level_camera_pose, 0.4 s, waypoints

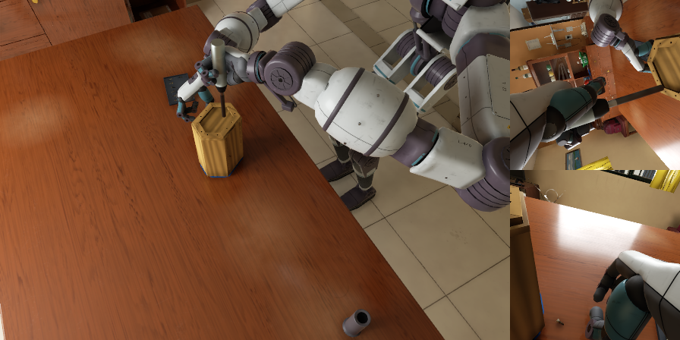R -191 959 840, 9 95 -30, -96 0 -27, 2, tips 24 42 133, 27 74 136, 8 55 93. L -142 609 639, -90 39 -21, 21 -3 -98, 0, tips 83 -118 97, 31 -51 97, 8 -43 81. Base. Camera 1008, 0 83 55, 100 -1 0
R452740460509595470404500473002t500500500i500500500m500500500 L464652410410539479521497402000t500500500i500500500m500500500 B500500500

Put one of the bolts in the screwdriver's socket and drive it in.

R455743457509594467403500475002t500501500m500500499 L465652410411540480521497402000t500500501i500500494m499496494
